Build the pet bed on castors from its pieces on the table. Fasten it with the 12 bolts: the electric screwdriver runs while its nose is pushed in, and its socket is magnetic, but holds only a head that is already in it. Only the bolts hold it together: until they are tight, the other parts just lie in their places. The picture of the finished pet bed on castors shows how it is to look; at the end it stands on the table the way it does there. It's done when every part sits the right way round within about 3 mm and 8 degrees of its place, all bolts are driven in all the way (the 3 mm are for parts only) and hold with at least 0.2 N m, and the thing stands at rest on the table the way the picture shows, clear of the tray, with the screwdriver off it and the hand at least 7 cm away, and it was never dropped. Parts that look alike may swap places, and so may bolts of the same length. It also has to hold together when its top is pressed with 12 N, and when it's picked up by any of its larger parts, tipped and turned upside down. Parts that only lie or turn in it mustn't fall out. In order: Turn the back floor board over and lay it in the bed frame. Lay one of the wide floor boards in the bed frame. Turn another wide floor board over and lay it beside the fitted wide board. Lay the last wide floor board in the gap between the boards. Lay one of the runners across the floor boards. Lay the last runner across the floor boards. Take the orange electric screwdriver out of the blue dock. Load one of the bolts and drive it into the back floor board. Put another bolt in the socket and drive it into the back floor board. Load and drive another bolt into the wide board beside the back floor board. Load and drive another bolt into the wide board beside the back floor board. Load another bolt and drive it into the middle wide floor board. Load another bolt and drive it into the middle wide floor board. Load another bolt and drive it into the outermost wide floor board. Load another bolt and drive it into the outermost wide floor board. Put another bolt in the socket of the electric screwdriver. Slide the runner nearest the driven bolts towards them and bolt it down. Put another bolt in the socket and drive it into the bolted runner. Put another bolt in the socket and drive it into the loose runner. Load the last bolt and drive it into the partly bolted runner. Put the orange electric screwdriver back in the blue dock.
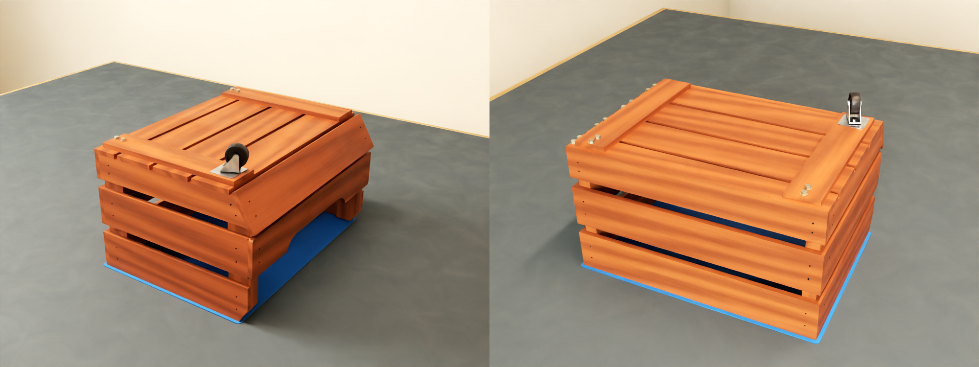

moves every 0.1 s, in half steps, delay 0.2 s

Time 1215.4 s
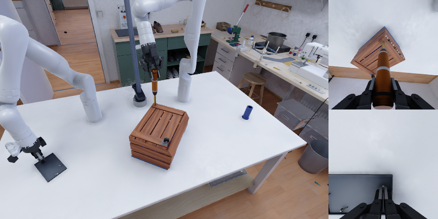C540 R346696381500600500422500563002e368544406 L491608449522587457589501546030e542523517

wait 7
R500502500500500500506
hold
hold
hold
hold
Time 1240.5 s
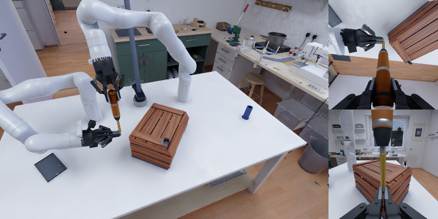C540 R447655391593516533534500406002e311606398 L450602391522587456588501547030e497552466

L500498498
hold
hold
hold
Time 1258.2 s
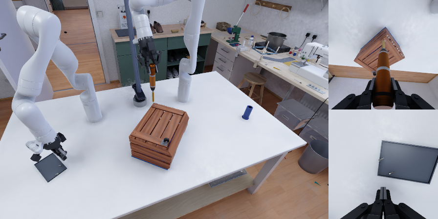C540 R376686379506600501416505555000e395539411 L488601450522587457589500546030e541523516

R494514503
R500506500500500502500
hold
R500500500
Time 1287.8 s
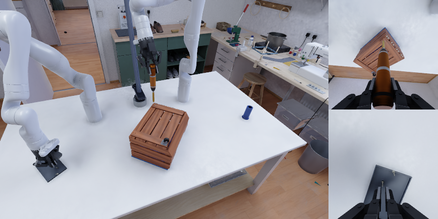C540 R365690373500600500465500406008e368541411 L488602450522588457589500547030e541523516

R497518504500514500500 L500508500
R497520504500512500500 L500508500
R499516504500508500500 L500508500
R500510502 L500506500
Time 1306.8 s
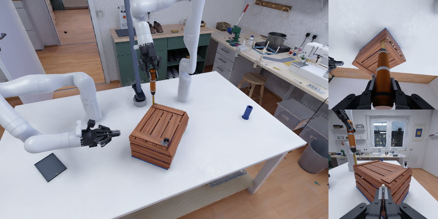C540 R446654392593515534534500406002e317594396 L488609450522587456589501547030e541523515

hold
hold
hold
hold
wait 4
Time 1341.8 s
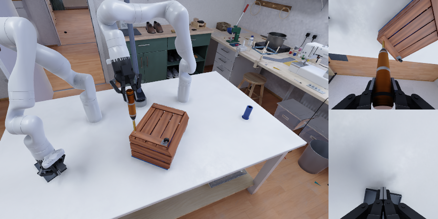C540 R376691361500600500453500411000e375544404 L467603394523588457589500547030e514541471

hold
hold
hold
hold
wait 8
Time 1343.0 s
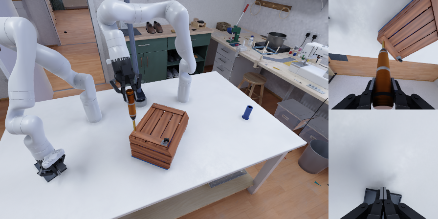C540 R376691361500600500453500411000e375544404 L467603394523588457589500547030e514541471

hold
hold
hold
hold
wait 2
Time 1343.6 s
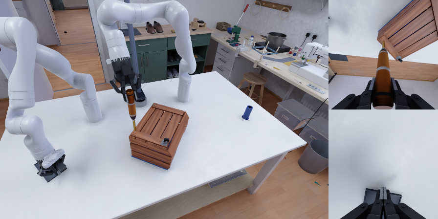C540 R376691361500600500453500411000e375544404 L467603394523588457589500547030e514541471

hold
hold
hold
hold
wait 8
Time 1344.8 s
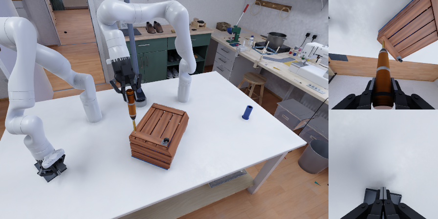C540 R376691361500600500453500411000e375544404 L467603394523588457589500547030e514541471

R500504500
R500508500
R500512502
R502514500
R502514500
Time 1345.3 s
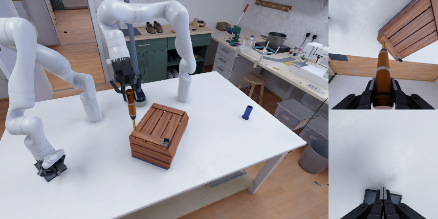C540 R376692361500600500453500411000e375545403 L467603394522588457589500546030e514541471

R500510500
hold
R500502500
hold
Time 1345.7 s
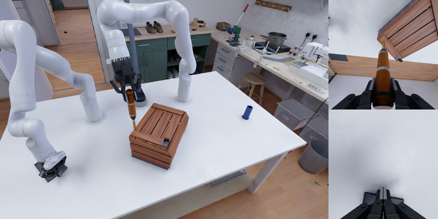C540 R376694361500600500453500411000e375546401 L467603394522588457589500546030e514541471

hold
hold
hold
hold
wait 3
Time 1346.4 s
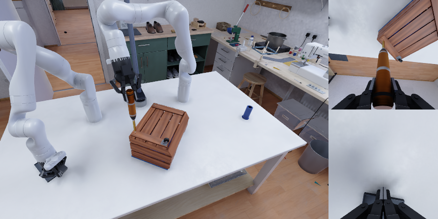C540 R376694361500600500453500411000e375546401 L467603394523588457589500547030e514541471

hold
R498500502
R496500502
R492500503
R492500503
R493500505
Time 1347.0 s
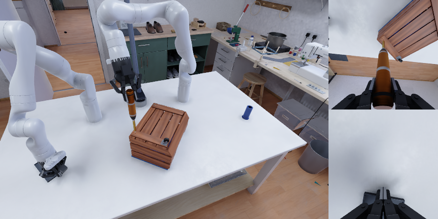C540 R376694362500600500454500411000e374546402 L467603394522588457589500547030e514541471

R493500505
R490500503
R490500503
R490500503
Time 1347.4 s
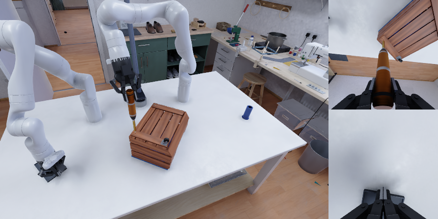C540 R374694363500600500453500411000e373546402 L467603394522588457589500546030e514541471

R493500505
R495500505
R495498505
R493500505
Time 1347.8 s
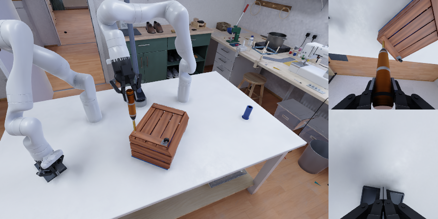C540 R372694364500600500453500411000e372546403 L467603394522588457589500546030e514541471

R493500505
R492500503
R494498501
R498494498
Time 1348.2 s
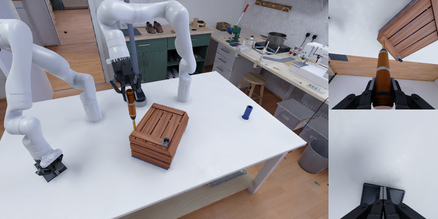C540 R371694364500600500454500411000e371545403 L467603394522588457589500546030e514541471

R502488498500498500500
R500480500500494500500
R492480503500482500514
R479486507500460500509e454496520
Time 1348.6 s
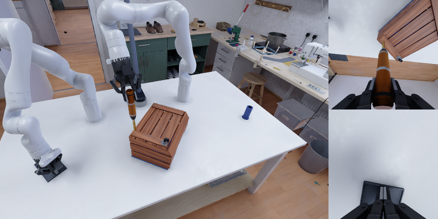C540 R371693364500600500455500411000e371544405 L467603394523588457589500547030e514541471

R471494510500446500500e432504521
R471498508500450500500
R481500506502464500500
R490500503
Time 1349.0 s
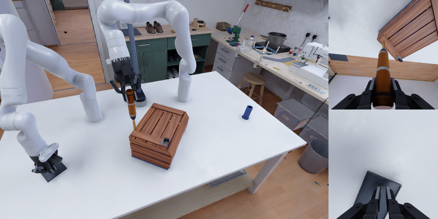C540 R366690366500600499483499401008e360544409 L467603394522588457589500546030e514541471

R498498500500496500500
R500500500
hold
hold
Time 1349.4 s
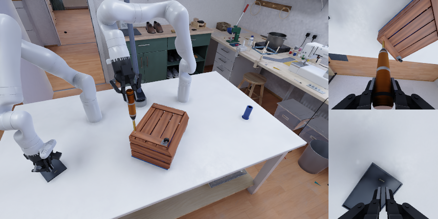C540 R364690366500600500495500400008e359544410 L467603394522588457589500546030e514541471

hold
hold
hold
hold
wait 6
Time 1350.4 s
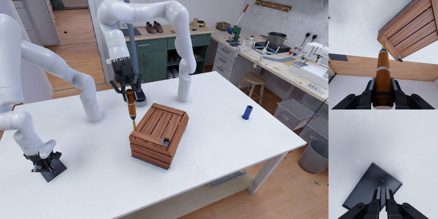C540 R364690366500600500494500400008e359544410 L467603394522588457589500546030e514541471

hold
hold
hold
hold
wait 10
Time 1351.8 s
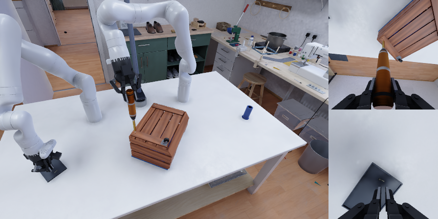C540 R364690366500600500494500400008e359544410 L467603394523588457589500546030e514541471

hold
hold
hold
hold
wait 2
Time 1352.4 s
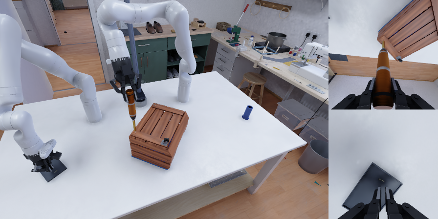C540 R364690366500600500494500400008e359544410 L467603394522588457589500546030e514541471

hold
hold
hold
hold
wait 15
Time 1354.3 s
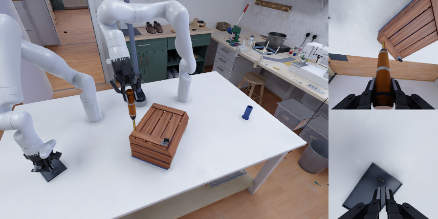C540 R364690366500600500494500400008e359544410 L467603394522588457589500546030e514541471

hold
hold
hold
hold
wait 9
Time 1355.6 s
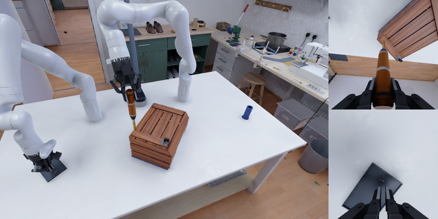C540 R364690366500600500494500400008e359544410 L467603394523588457589500546030e514541471

hold
hold
hold
hold
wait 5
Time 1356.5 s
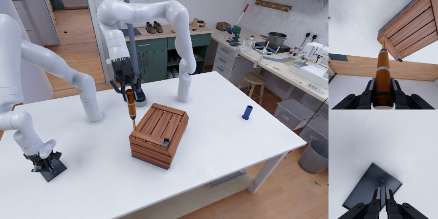C540 R364690366500600500494500400008e359544410 L467603394522588457589500546030e514541471

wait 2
R500500500500496500500
R500500500500488500500
R502500500500472500500
R504500498500456500500
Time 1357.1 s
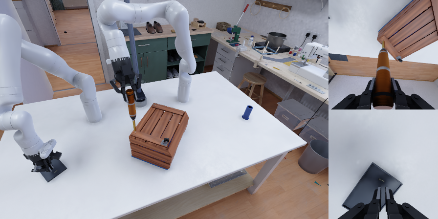C540 R364690366500600500497500400008e358544410 L467603394522588457589500547030e514541471

R506500497500440500500
R508500497500430500500
R508500499500428500500
R508502499500430500500
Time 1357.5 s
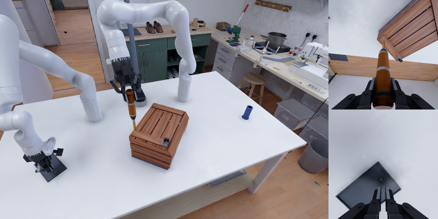C540 R365690366500600500526500404008e355545410 L467603394522588457589500546030e514541471

R506502499500438500500
R504502500500450500500
R502500498500468500500
R502500500500486500500
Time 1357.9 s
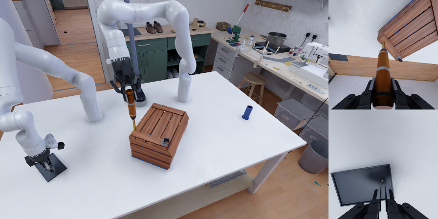C540 R367690366500600499574500432008e348548411 L467603394522588457589500546030e514541471

R502500500500496500500
hold
hold
hold
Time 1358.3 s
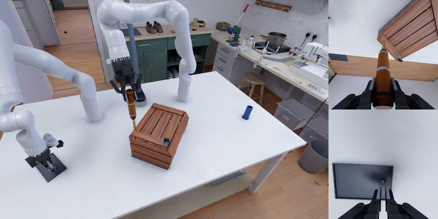C540 R367690365500600499581500441008e348548411 L467603394522588457589500546030e514541471

hold
hold
hold
hold
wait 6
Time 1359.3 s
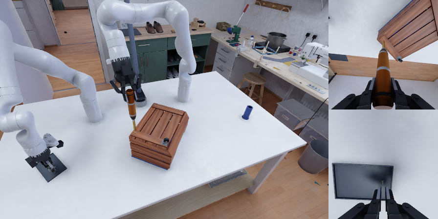C540 R367690365500600499580500441008e348548411 L467603394523588457589500547030e514541471

hold
hold
hold
hold
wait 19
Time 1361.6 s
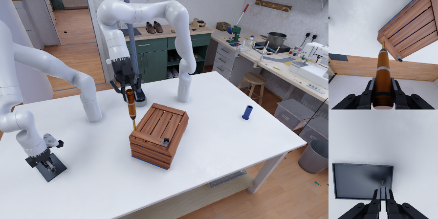C540 R367690365500600499580500441008e348548411 L467603394523588457589500547030e514541471

hold
hold
hold
hold
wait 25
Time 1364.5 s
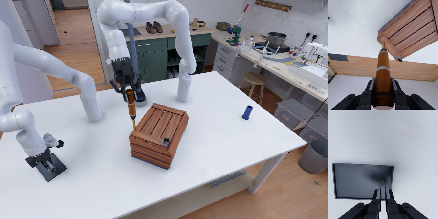C540 R367690365500600499580500441008e348548411 L467603394523588457589500547030e514541471

hold
hold
hold
hold
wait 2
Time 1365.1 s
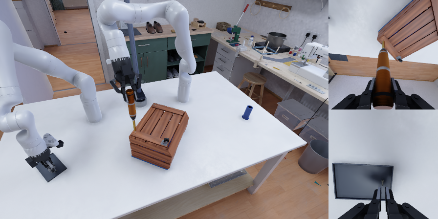C540 R367690365500600499580500441008e348548411 L467603394523588457589500547030e514541471

hold
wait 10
R498506498 L500500500
R498512498502504500500
R498518500502506500500 L500504500
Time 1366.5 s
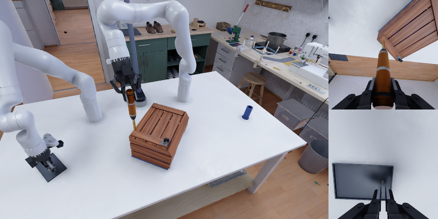C540 R367690365500600499581500441008e348548411 L467603394522588457589500547030e514541471

R498520498500504500500 L500506502
R498518500 L500506502
R500510500 L500504500
R500504500 L500502500
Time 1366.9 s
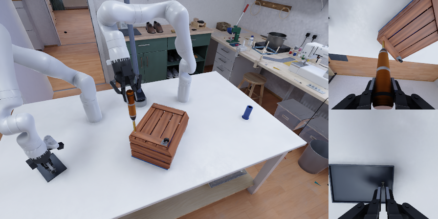C540 R366693365500600500579500438008e347550408 L467604394523588457589500547030e514541471

R500504502 L500504500
R502506504
R502506502
hold
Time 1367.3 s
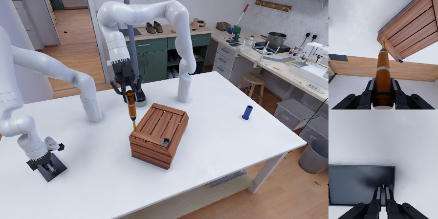C540 R366695365500600500579500438008e347551407 L467605394522587457589500547030e515541471

hold
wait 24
L498500500
L498494500
hold
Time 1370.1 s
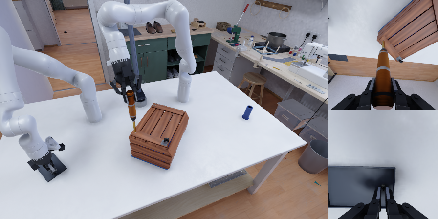C540 R367696366500600500579500438008e348551407 L467605394523587457589500547030e514541471

hold
L502496500
L502500498
L500504498
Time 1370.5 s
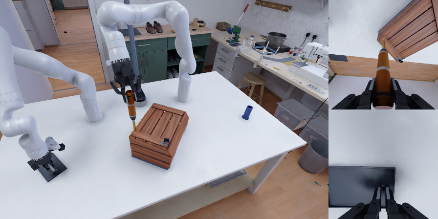C540 R367696366500600500579500438008e348551407 L467604394523588457589500546030e514541471

L500504500
L500504500
L500500500
hold
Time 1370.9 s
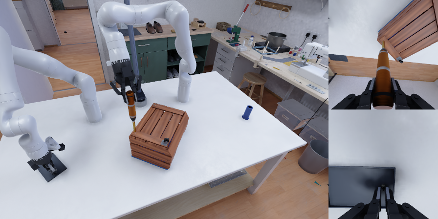C540 R367696366500600500579500438008e348551407 L467606394522588457589500546030e514541471

hold
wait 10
L500500502
hold
L500502502
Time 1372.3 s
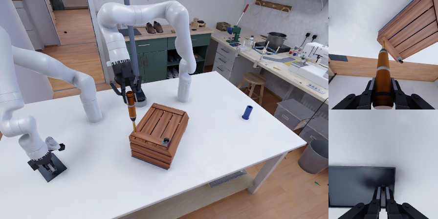C540 R367696366500600500579500438008e348551407 L467606394522588457589500547030e514541471

L500502502
L502506502
L502506502
L500506502
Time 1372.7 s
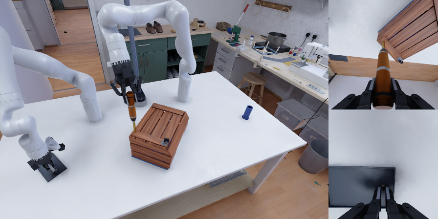C540 R367696366500600500579500438008e348551407 L467606394522587457589500547030e515540471

L500508502
L500512502
L500514502
L500514500
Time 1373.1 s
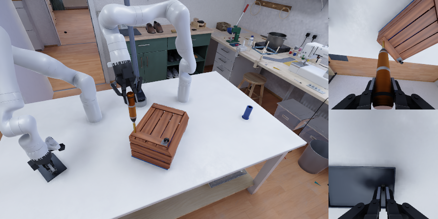C540 R367696366500600500579500438008e348551407 L467607394522587457588501547030e515540472

L500514502
hold
L500514502
hold
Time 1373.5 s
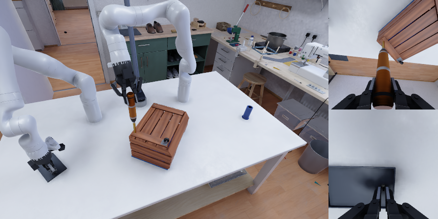C540 R367696366500600500579500438008e348551407 L467607394522587456588501547030e516540472

hold
hold
hold
hold
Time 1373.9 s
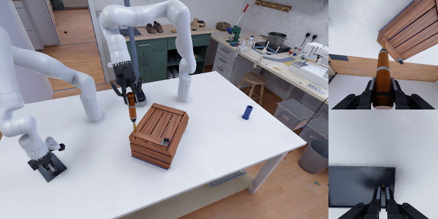C540 R367696366500600500579500438008e348551407 L467607394522587456588501547030e516540472

hold
hold
hold
hold
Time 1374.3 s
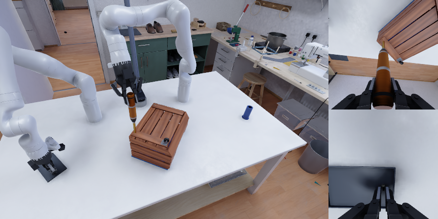C540 R367696366500600500579500438008e348551407 L467607394522587456588501547030e516540472

hold
hold
hold
hold
